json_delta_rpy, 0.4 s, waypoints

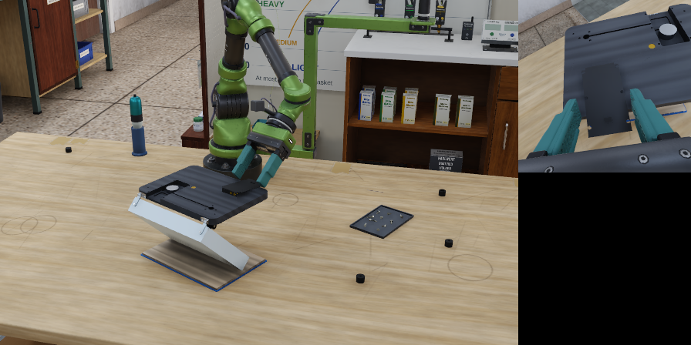R 409 170 189, 68 -33 -66, -44 -90 1, 63. Camera 1824 575 840, -88 -24 -40, -26 97 -1

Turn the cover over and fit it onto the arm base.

{"arm": {"position": {"x": 12.5, "y": -6.5, "z": -1.1}, "rotation": {"roll": 13.3, "pitch": 25.2, "yaw": 3.3}}}
